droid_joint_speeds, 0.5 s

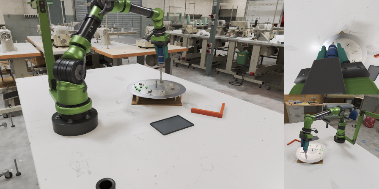R joints -36 39 -33 67 4 74 -35, 548 170 199, 27 9 -96, 31 -95 0, 37. Camera -172 -743 401, 51 79 -35, 84 -54 1

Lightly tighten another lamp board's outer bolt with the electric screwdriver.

[0.00, 0.01, 0.00, 0.01, 0.01, -0.02, 0.01, 0.99]
